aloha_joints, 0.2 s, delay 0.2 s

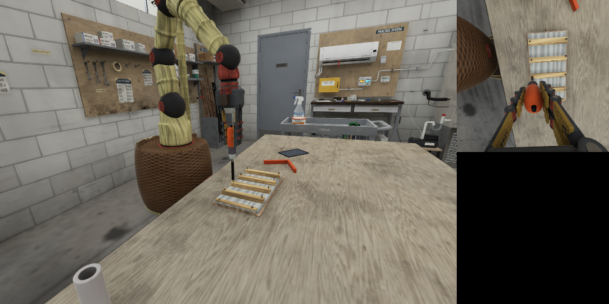R joints 21 -11 29 115 0 46 73, 407 -142 961, 2 0 -100, 100 -8 2, 34. Torso joints 141. Base. Camera 712 -817 1141, -41 86 -29, 91 42 -3
[0.366, -0.187, 0.504, 2.006, 0.008, 0.804, 1.279, 0.25, 0.141, 0.000, 0.000, 0.000]

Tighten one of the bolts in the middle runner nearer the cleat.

[0.364, -0.185, 0.508, 2.008, 0.005, 0.796, 1.282, 0.18, 0.141, 0.000, 0.000, 0.000]
